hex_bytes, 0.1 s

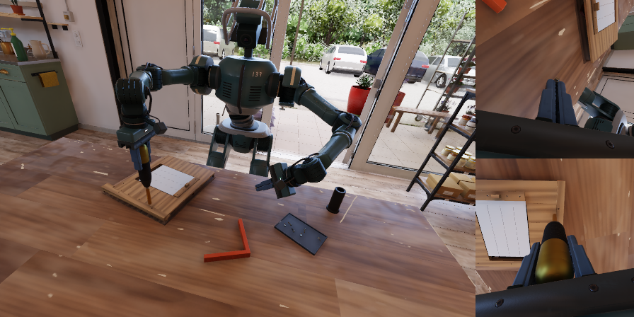R -255 362 552, -1 100 1, -21 1 -98, 36. L 119 476 614, -65 66 37, -30 -67 68, 2. Base. Camera 563, 4 51 86, 100 -8 0

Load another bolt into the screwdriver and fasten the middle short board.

800800800800800800FF582A86387A7808919E5FF8800800800
